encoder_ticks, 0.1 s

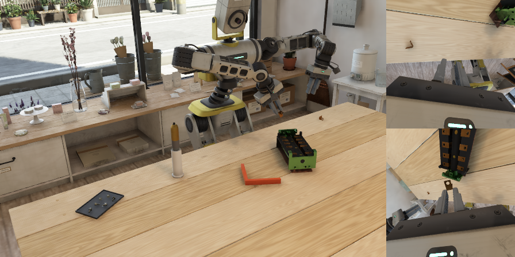R joints 111 31 -112 106 -58 48 67, 405 0 197, -5 51 -86, -12 -86 -50, 13. L joints 38 92 -34 128 -70 89 32, 281 308 183, -12 -27 -96, -6 -96 28, 22. Torso joints 368. Base. Camera 1536 -977 760, -82 42 -40, 48 88 -5
3306,2405,770,3257,1384,2592,2813,13,2476,3094,1663,3502,1256,3055,2415,22,368,0,0,2048

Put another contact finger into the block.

3334,2348,726,3174,1440,2623,2959,0,2457,3213,1596,3512,1239,2962,2122,19,366,0,0,2048
